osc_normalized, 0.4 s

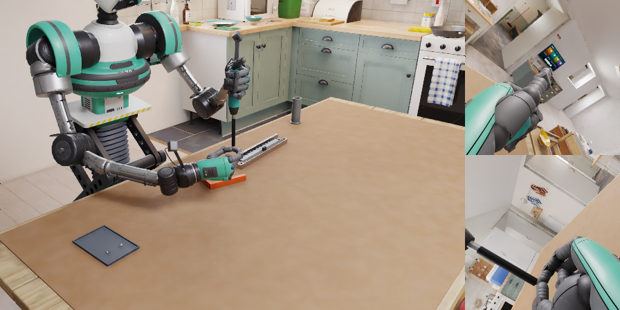R 562 50 153, -20 97 17, 98 20 4, 0, tips 18 40 107, 19 52 108, 7 45 63, -10 43 56, -22 41 51. L 560 -16 374, -1 -100 3, -100 1 -1, 0, tips 65 -96 79, 21 -45 80, 5 -43 81, -11 -36 77, -29 -50 77. Base. Camera 1334 -843 658, -60 69 -41, 75 66 1

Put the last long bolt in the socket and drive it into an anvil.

[0.002, 0.004, 0.017, 0.000, 0.000, 0.000, 1.00, 0.000, 0.000, 0.000, 0.000, 0.000, 0.000, 0.000, 0.000, 0.000, 0.000, 0.000, 0.000, 0.000, 0.000, 0.000, 0.000, 0.000, 0.000, 0.000, 0.000, 0.000, 1.00, 0.000, 0.000, 0.000, 0.000, 0.000, 0.000, 0.000, 0.000, 0.000, 0.000, 0.000, 0.000, 0.000, 0.000, 0.000, 0.000, 0.000, 0.000]
